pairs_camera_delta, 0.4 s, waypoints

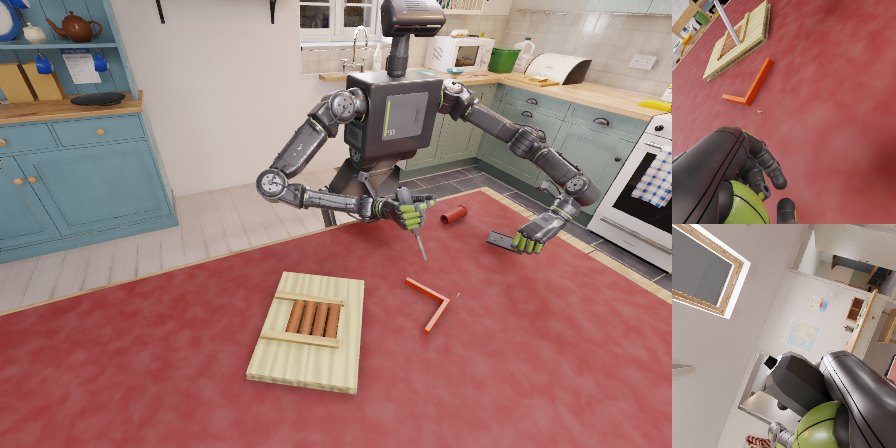R 236 -61 775, 88 -24 -41, -26 46 -85, 1, tips 15 39 122, 17 68 124, 6 43 77, -10 38 74, -22 36 71. L 563 86 939, 2 84 54, 96 -17 23, 2, tips 18 -35 106, 19 -59 108, 6 -43 75, -10 -40 66, -21 -39 59. Base. Camera 681, 3 -81 -58

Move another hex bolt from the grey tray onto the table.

R: position x=+30 y=-30 z=+58 rotation rx=-4.6 ry=+7.3 rz=-8.4 grip=-1 thumb thumb_x=+1 thumb_y=+5 thumb_z=-1 index index_x=+0 index_y=+0 index_z=+0 middle middle_x=+0 middle_y=-1 middle_z=-4 ring ring_x=+0 ring_y=+3 ring_z=-9 little little_x=+1 little_y=+3 little_z=-11 | L: position x=+36 y=-21 z=+72 rotation rx=+1.9 ry=+12.1 rz=+10.5 grip=+1 thumb thumb_x=+0 thumb_y=+0 thumb_z=+0 index index_x=+0 index_y=+0 index_z=+0 middle middle_x=+0 middle_y=+0 middle_z=+0 ring ring_x=+0 ring_y=+0 ring_z=-1 little little_x=+0 little_y=+0 little_z=+0 | base forward=+0 left=+1 turn_left=+0.0
